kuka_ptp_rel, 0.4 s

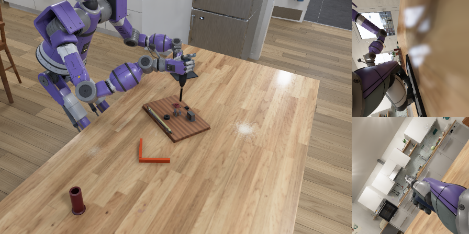R joints 70 24 -42 104 -11 -35 141, 660 -5 1076, 53 84 8, 84 -54 4, 0, tips 66 95 80, 22 39 78, 5 36 76, -11 34 74. L joints 28 36 16 80 104 -75 -155, 496 349 771, 85 -23 -47, 24 97 -3, 0, tips 17 -37 106, 19 -52 108, 7 -44 65, -10 -42 57. Torso joints 383. Base. Camera 1054 -1205 1717, -28 74 -62, 91 41 8

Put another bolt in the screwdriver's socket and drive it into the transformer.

R: PTP_REL {A1 0.03, A2 -0.04, A3 -0.02, A4 -0.07, A5 -0.01, A6 0.01, A7 -0.01}
L: PTP_REL {A1 0.01, A2 -0.11, A3 0.00, A4 -0.40, A5 0.01, A6 -0.09, A7 -0.42}
L: GRIP(1.5)
L: SET_thumb({thumb_x 0.2, thumb_y 4.7, thumb_z 0.4})
L: SET_index({index_x -0.5, index_y -4.8, index_z 0.5})
